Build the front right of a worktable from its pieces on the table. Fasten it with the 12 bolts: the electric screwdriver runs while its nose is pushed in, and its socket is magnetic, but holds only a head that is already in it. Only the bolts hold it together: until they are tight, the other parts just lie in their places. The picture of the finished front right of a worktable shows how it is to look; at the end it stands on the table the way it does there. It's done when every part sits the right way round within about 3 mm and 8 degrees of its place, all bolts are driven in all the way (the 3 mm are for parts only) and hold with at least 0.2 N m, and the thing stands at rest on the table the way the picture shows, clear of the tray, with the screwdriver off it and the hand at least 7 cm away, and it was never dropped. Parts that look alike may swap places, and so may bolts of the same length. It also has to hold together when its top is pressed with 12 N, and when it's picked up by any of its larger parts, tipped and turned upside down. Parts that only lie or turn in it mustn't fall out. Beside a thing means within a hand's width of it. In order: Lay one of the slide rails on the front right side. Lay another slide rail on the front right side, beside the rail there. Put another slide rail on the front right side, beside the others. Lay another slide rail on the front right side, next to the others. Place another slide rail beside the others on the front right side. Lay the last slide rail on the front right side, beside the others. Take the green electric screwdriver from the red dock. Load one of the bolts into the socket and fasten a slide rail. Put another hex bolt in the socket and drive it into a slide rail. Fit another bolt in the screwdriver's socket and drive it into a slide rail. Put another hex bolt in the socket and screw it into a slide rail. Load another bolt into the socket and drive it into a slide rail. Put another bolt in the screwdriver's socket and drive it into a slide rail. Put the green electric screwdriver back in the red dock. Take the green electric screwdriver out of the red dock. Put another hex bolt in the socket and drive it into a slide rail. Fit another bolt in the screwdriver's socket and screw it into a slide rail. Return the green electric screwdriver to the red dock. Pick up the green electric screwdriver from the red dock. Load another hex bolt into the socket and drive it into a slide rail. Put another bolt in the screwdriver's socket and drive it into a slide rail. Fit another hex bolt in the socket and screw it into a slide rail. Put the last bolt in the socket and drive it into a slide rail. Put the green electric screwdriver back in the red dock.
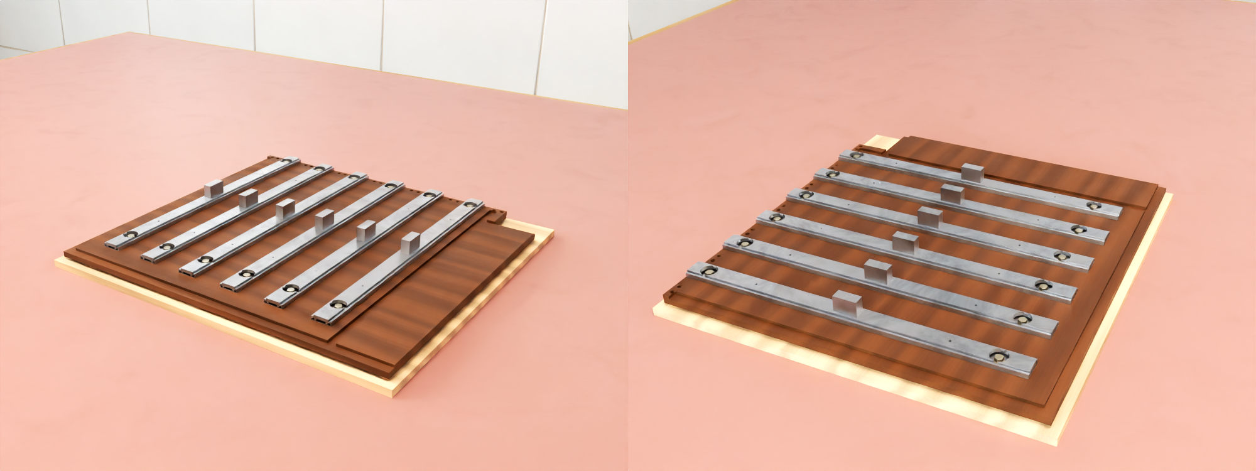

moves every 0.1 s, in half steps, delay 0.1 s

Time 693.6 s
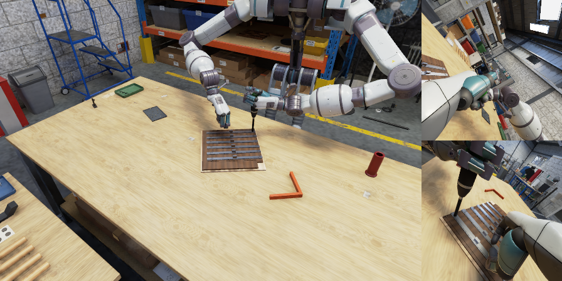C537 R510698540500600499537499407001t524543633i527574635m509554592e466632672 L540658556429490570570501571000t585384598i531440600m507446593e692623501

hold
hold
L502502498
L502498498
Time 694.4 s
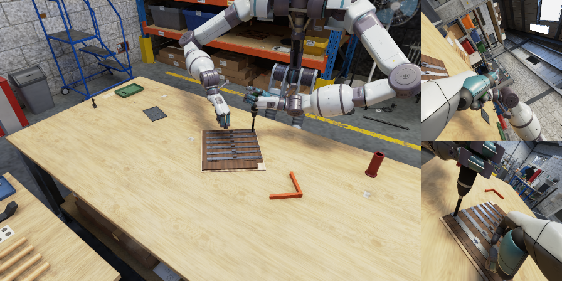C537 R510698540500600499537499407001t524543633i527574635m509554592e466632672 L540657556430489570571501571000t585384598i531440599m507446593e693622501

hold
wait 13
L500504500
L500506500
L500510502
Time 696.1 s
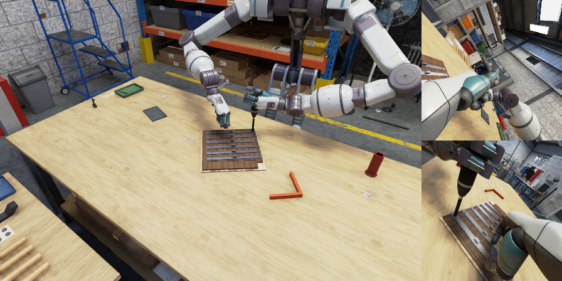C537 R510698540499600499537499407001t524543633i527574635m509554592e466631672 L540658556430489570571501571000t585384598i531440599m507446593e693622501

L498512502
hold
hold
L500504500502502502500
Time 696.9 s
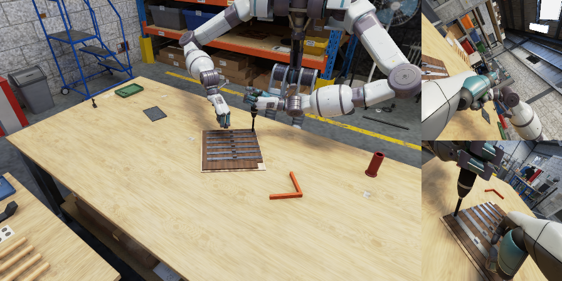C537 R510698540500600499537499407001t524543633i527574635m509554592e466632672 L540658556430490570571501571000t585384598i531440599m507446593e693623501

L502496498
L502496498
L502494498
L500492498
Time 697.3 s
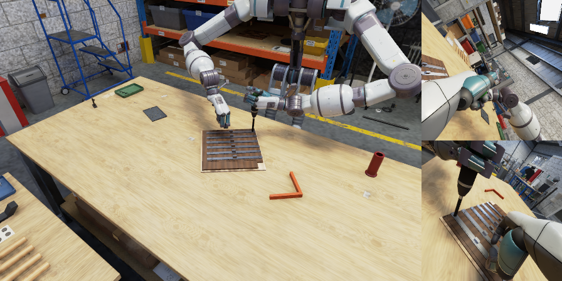C537 R510698540500600499537499407001t524543633i527574635m509554592e466632672 L541657555430489570571501571000t585384598i531440599m507446593e693622501

L498490500
L500490500
Lm500500496
hold
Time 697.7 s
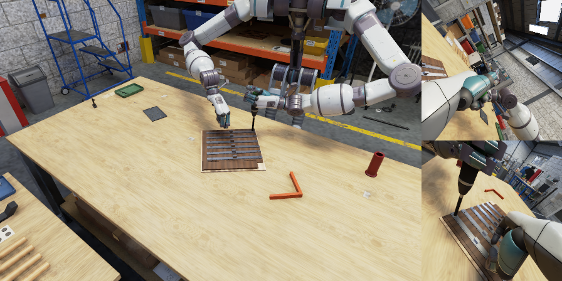C537 R510698540499600499537499407001t524543633i527574635m509554592e466631672 L541656555430488570571501571000t585384598i531440599m507446593e693622501

hold
hold
hold
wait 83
R489500507 L500494500
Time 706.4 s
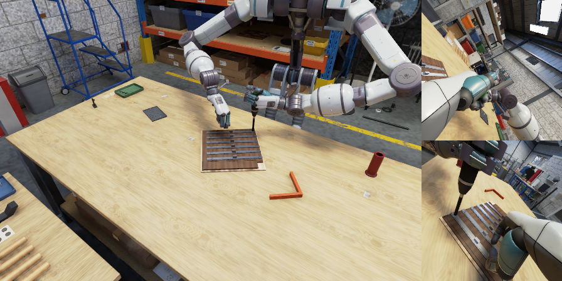C537 R510698540500600499537499407001t524543633i527574635m509554592e466632672 L541656555430488570571501571000t585384598i531441599m507447593e693622501

R469500517502498498500 L500486500
R447500530502496498500 L500476500
R433500537500496498500 L496468499500498500500e501488496
R420502544500496498500 L484468493507496505500
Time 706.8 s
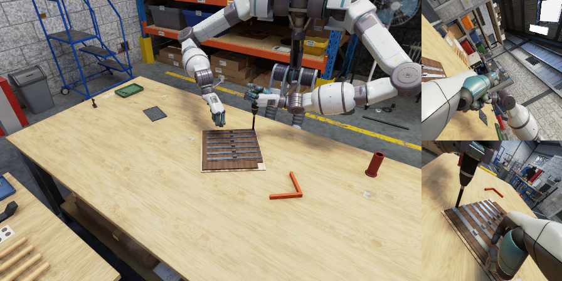C537 R502698544500600500539500408001t524543633i527574635m509554592e464627675 L541652555430488570571501571000t585384598i531441599m507447593e694621501

R410504549502494498500 L468474487514492509500
R407506551502494498500 L459482482521488512500
R407506553502494498500 L455490481524486515500
R406504556502494500500 L453494480526484517500
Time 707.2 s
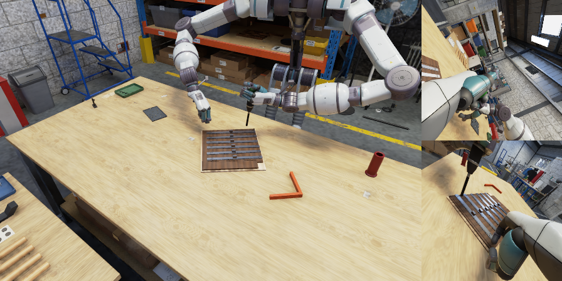C537 R483699555502600500543499410001t524543633i527574635m509554592e460614684 L534647551427474563566496575000t585384598i531441599m507447593e690624501

R406502558502494500500 L450496478526484517500
R404498556502494498500 L448496477526484517500m500500496e444554523
R403500554502494498500 L450496478526482517500
R405502554502494498500 L449496481526482515500
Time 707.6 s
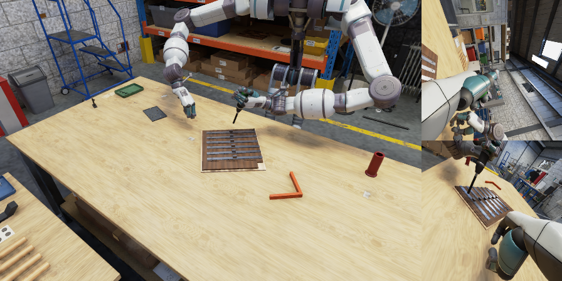C537 R463699567503600501547499412001t524543633i527574635m509554592e458604691 L523645546426454548559490580000t585384598i531441599m507447592e679636505

R406500556502494500500 L449494481528484514500
R408498557502494500500 L449492481528484516500e436550535
R410498555502494500500 L447492483526484517500
R411498550502494498500 L447490481526482515500
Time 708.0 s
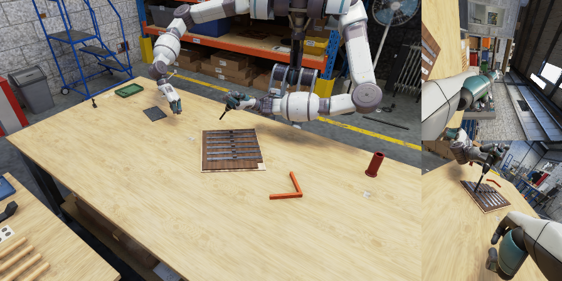C537 R443699579504600501551499414001t524543633i527574635m509554592e458599695 L513643540428437529552480583000t585384598i531441599m507447592e667647512

R408496549502494498500e497496497 L449488481528482514500i500501497
R409496551502494500500 L448488479528484516500e432540546
R406500556502494500500 L447490481528484516500
R404504556502496500500 L447488481528484516500i500501496m501499496
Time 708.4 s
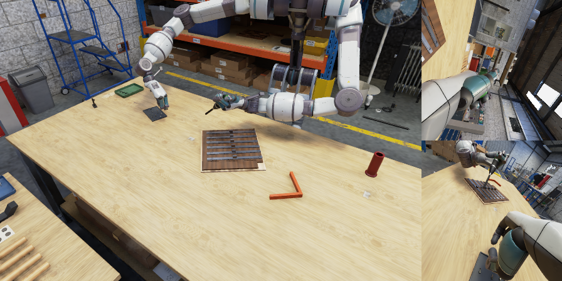C537 R423698590505600501555498416001t524543633i527574635m509554592e457598694 L502641535434425508545470584000t585384598i531441599m507447592e653656520

R404510556504496499500 L446494485528484514500e425530549
R416518545502494500500 L449492485525486513500
R439536532 L458492485521488512500
R469550517 L471496488516490509500
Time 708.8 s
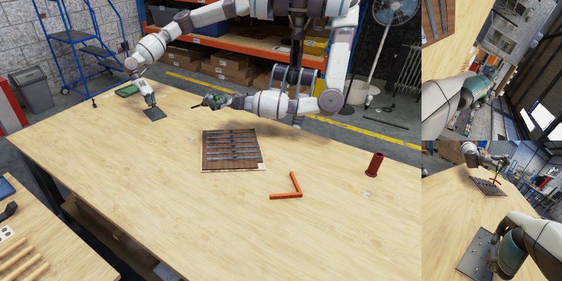C537 R404701601507600501558497418001t524543633i527574635m509554592e458605689 L491639530443419488541460582000t585384598i531441599m507447592e638662530

R487544505 L480496492514494507500
R498530500 L489498496509496504500
R502514500
L500496500
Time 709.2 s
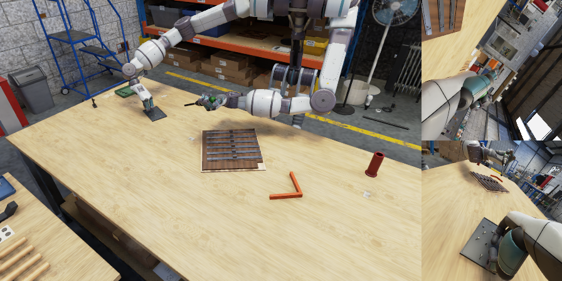C537 R401709602506600502558498418001t524543633i527574635m509554592e459612683 L488639528448417480539456581000t585384598i531441599m507447592e630664536

L500496500502500500500
hold
L500498500502500500500
hold
L500498500
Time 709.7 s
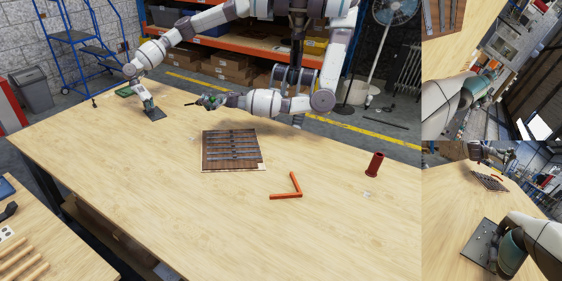C537 R402709602506600502558499418001t524543633i527574635m509554592e459612684 L488639528448418479539455580000t585384598i531441599m507447592e630664536

hold
hold
L500498500502500502500
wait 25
R504502501
R508504500
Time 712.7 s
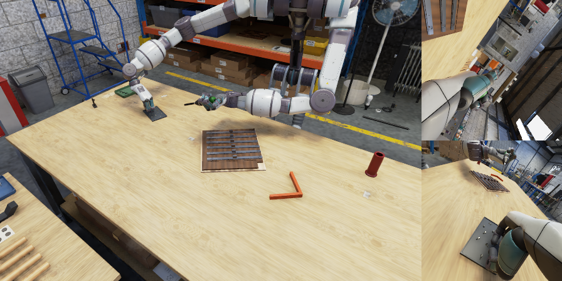C537 R402709602506600502558499418001t524543633i527574635m509554592e459612684 L488639528448417478539454580000t585384598i531441599m507447592e630664536

R511506502
R509506504
R507508503
R504510501
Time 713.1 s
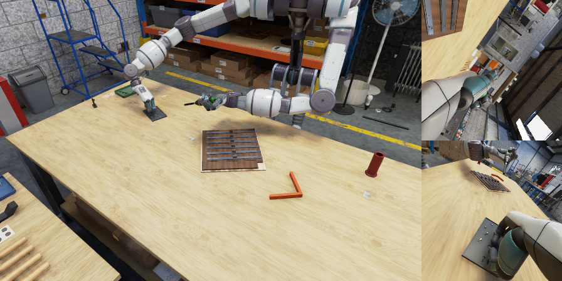C537 R403710603506600502558499418001t524543633i527574635m509554592e459612685 L488639528448417478539454580000t585384598i531441599m507447592e630664536

R502512500
R502510500
R502510500
R500510500
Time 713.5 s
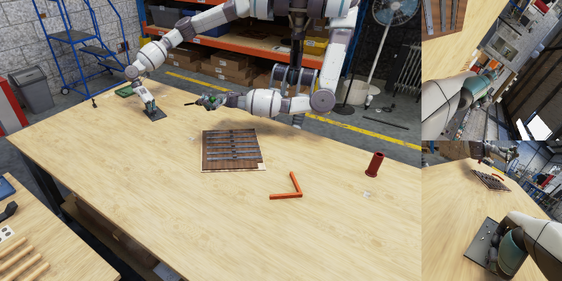C537 R404712603506600502558499418001t524543633i527574635m509554592e460613685 L488639528448417478539454580000t585384598i531441599m507447592e630664536

R500500500
hold
hold
hold
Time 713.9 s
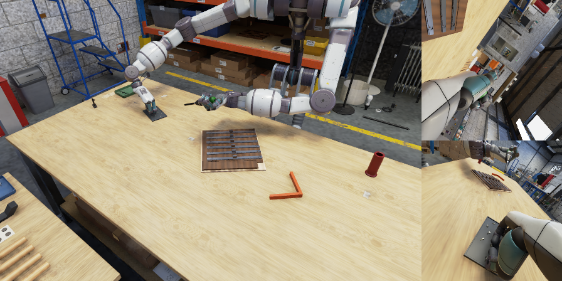C537 R404712603506600502558499418000t524543633i527574635m509554592e460614685 L488639528448417478539454580000t585384598i531441599m507447592e630664536

hold
Ri499500500
hold
hold
hold
hold
Ri500500501
hold
hold
hold
hold
hold
hold
hold
Ri499500500
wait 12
Rt500503500i500497500
Rt500505500i501495500
R500502500
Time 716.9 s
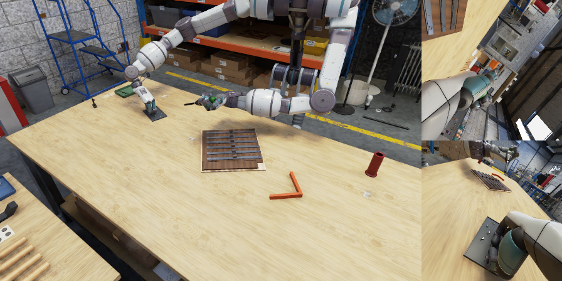C537 R404712603506600502558499418000t524544633i527572635m509554592e460614684 L488639528448417478539454580000t585384598i531441599m507447592e630664536

Rt500504500i501495500
R500502500t500503500i500496500
Rt500504500
R500504500t500500499i500499500
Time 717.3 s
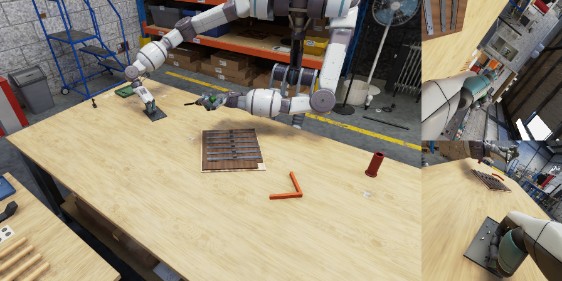C537 R404712603506600502558499418000t524549633i528566635m509554592e460614684 L488639528448417478539454580000t585384598i531441599m507447592e630664536

Rt500502499i500498499m500500497
Rm500499496
R500502502i500498499
Rm500500496
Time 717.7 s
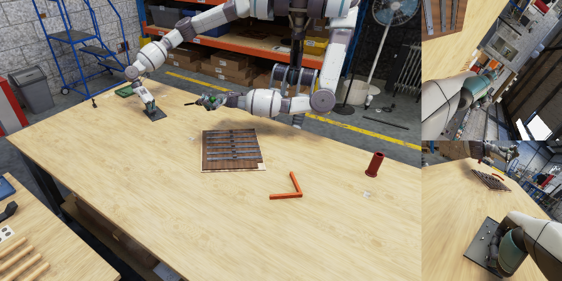C537 R404713603506600502558499418000t524550633i528565634m509554589e460614684 L488639528448417478539454580000t585384598i531441599m507447592e630664536

hold
R500502500m500500497
Rm500501497
R500504500
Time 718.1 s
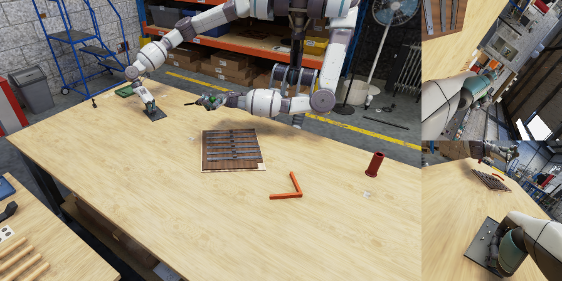C537 R404713603506600502558499418000t524550633i528565634m509554586e460614684 L488639528448417478539454580000t585384598i531441599m507447592e630664536

hold
Ri500499500
hold
hold
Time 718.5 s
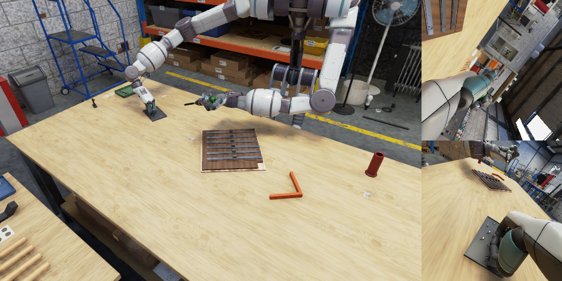C537 R404713603506600502558499418000t524550633i528565634m509555584e460614684 L488639528448417478539454580000t585384598i531441599m507447592e630664536

hold
hold
Re534574499
R500502500
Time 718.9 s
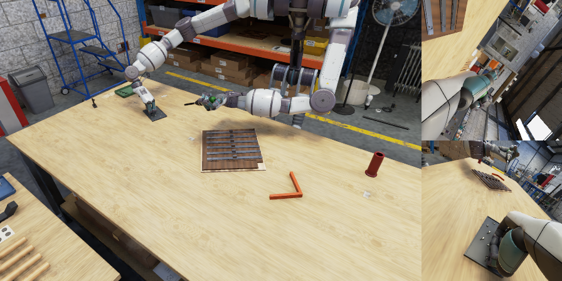C537 R404713603505600502558499419000t524550633i528565634m509555584e460614684 L488639528448417478539454580000t585384598i531441599m507447592e630664536

R501498506502500500500i500499500
R499482504
R500482500
R502486502t501502499i500499500
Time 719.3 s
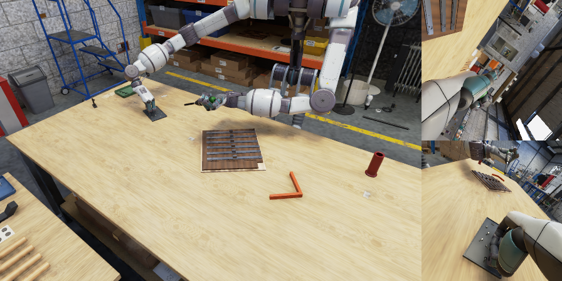C537 R404710603506600502558499419000t524550633i528564634m509555584e464622685 L488639528448417478539454580000t585384598i531441599m507447592e630664536

hold
R498494500
hold
hold
hold
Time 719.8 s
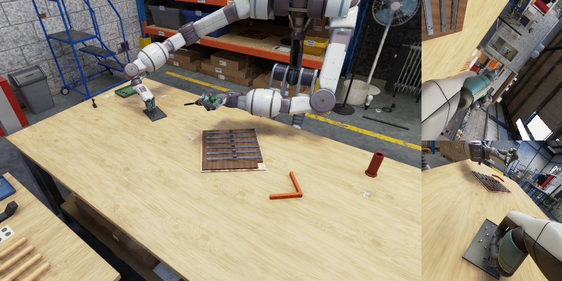C537 R404709603506600503558499419000t524550633i528564635m509555584e463621686 L488639528448417478539454580000t585384598i531441599m507447592e630664536

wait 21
R500500498t501499499i500502500m500500502
R497498497t500495500i499506501m500500503
Rt500493500i499509501m500497506
Rt500494501m500498505
Rm500499504
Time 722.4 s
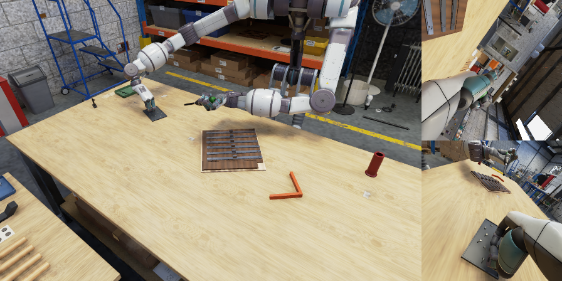C537 R404709602506600503558499419000t524546633i527570635m509554587e463621685 L488639528448417478539454580000t585384598i531441599m507447592e630664536

Rm500502504
hold
hold
hold
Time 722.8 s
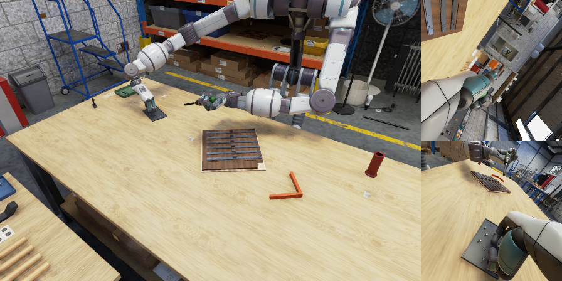C537 R404709602506600503558499419001t524543633i527573636m509554593e463621685 L488639528448417478539454580000t585384598i531441599m507447592e630664536

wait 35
R500500502500502500500
R500500502500504500500
R500500502500508500500
R503500503500510500500
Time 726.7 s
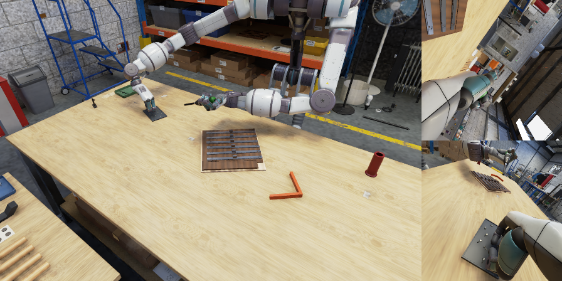C537 R404709602506600503557499418001t524543633i527573636m509554593e463621686 L488639528448417478539454580000t585384598i531441599m507447592e630664536

R503500505500510500500
R501500504500510500500
R500502502500510500500
R500502502500512500500
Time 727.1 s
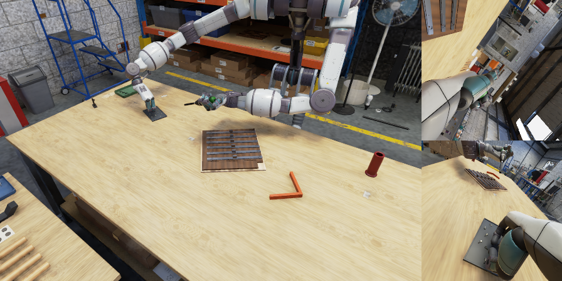C537 R404709603506600503551499414001t524543633i527573636m509554593e464620689 L488639528448417478539454580000t585384598i531441599m507447592e630664536

R503502503500512500500
R503502503500510500500
R503502503500510500500
R500500500498510500500
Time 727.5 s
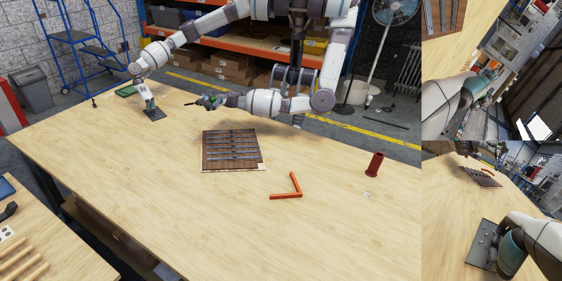C537 R404710604506600502544499410001t524543633i527573636m509554593e465619692 L488639528448417478539454580000t585384598i531441599m507447592e630664536

R500500500498510500500
R502502502500512500500
R503502503500512500500
R500502502500510500500
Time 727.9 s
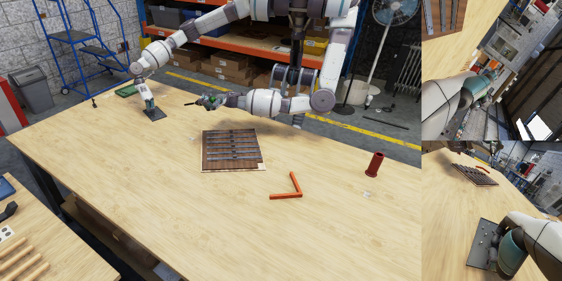C537 R404710604507600502536499407001t524543633i527573636m509554593e465618695 L488639528448417478539454580000t585384598i531441599m507447592e630664536

R500502502500510500500
R501502504500512500500
R501500504498512500500
R503500503498510500500
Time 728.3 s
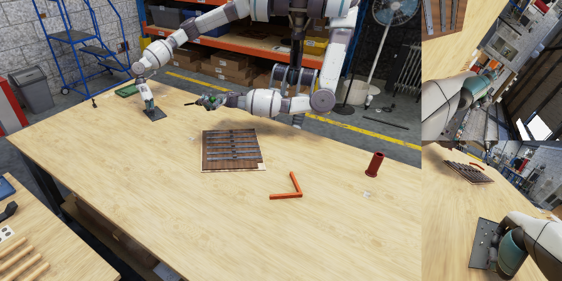C537 R405710604507600501528499404001t524543633i527573636m509554593e466617698 L488639528448417478539454580000t585384598i531441599m507447592e630664536

R500500502500510500500e499486513
R502500502500510500500
R502500500500510500500
R500500502500510500500
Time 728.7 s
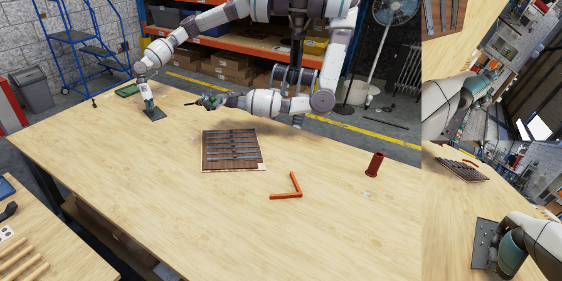C537 R405710605507600501521499402001t524543633i527573636m509554593e466614700 L488639528448417478539454580000t585384598i531441599m507447592e630665536

R500500502500510500500
R502502502500510500500
R500504502498508500500
R500504502498506500500
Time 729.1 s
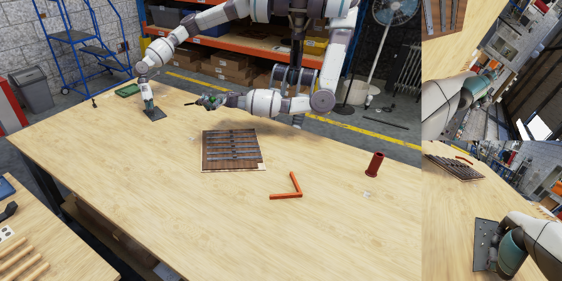C537 R405711605507600500513499401001t524543633i527573636m509554593e466613703 L488639528448417478539454580000t585384598i531441599m507447592e630664536

R500508502500504500500
R500508502
R500510502
R498510502
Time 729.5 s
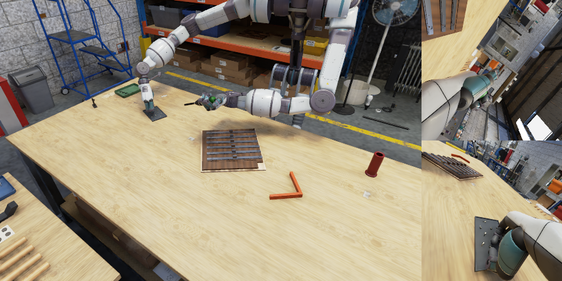C537 R405712605507600500510499401001t524543633i527573636m509554593e467613703 L488639528448417478539454580000t585384598i531441599m507447592e630664536

R500500500
hold
hold
hold
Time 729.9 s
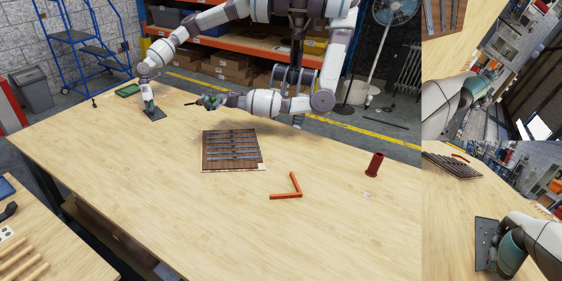C537 R405712605507600500510499401001t524543633i527573635m509554593e467614703 L488639528448417478539454580000t585384598i531441599m507447592e630664536

hold
hold
Ri499501500
Rt499500500
hold
hold
hold
hold
hold
hold
Rt501500500
hold
hold
hold
hold
hold
hold
Ri500500501
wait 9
Ri499500500
R500500500
hold
hold
hold
Ri500500499
hold
hold
R500498498
Rt499503500i500497501
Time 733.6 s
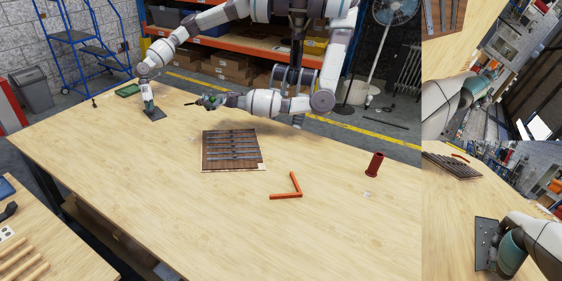C537 R405712605507600500510499401001t524543633i527573635m509554593e467614703 L488639528448417478539454580000t585384598i531441599m507447592e630664536

Rt500505500i501496501
Ri501496500
Rt500504500i500495500
R500502502t500503500i500495500
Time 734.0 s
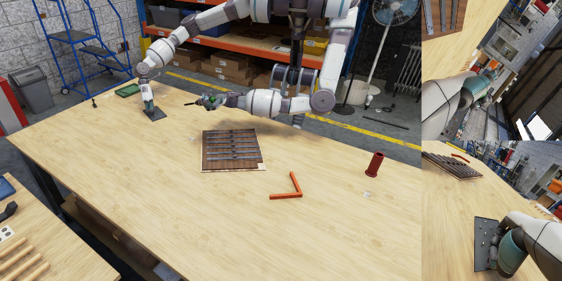C537 R405712605507600500510499401000t524547633i528570636m509554593e467614703 L488639528448417478539454580000t585384598i531441599m507447592e630664536

Rt500503500
R500504500t500500499i500499499m500500499
Rt500503498i500497498m500500497
Rm500499496
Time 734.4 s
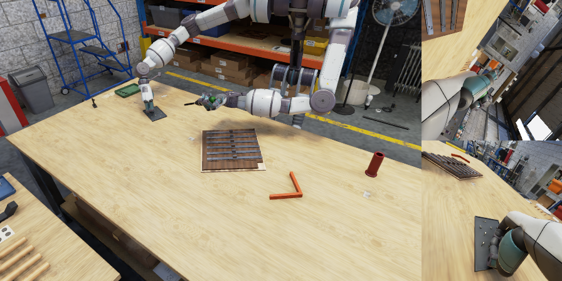C537 R405712605507600500510499401000t524549633i528566636m509554593e467614703 L488639528448417478539454580000t585384598i531441599m507447592e630664536

Rt500503499i500497499m500499496
Rm500500496
R500504502m500500496
Rm500500496
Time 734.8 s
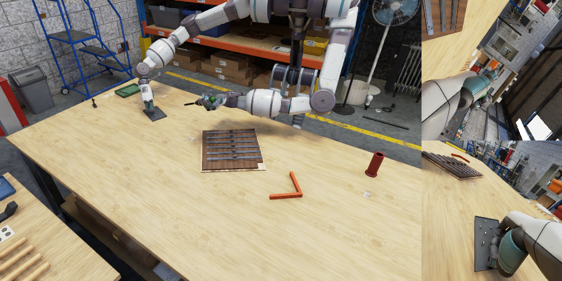C537 R405713605507600500510499401000t524549633i528566635m509554588e467614703 L488639528448417478539454580000t585384598i531441599m507447592e630664536

Rm500500497
Rm500501498
R500502500
hold
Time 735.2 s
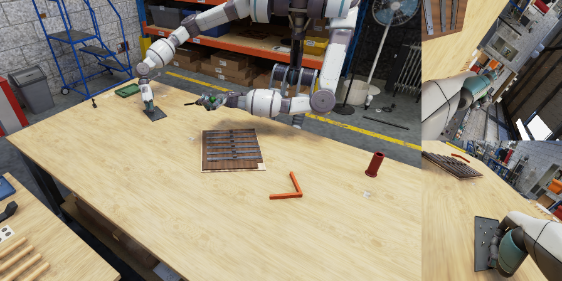C537 R405713605507600499510499401000t524549633i528566635m509554584e467614703 L488639528448417478539454580000t585384598i531441599m507447592e630664536

hold
hold
Re542580503
hold
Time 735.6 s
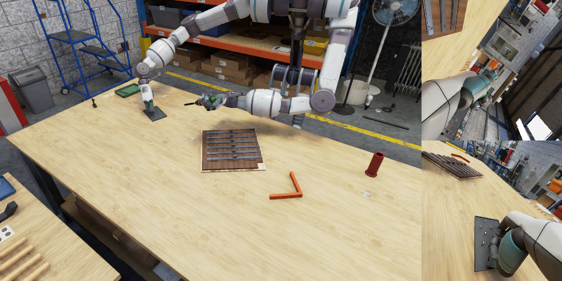C537 R405713605507600500510499401000t524549633i528566635m509555584e467614703 L488639528448417478539454580000t585384598i531441599m507447592e630664536

R503500505502502500500
R498486498i500499500
R500484498
R500482498
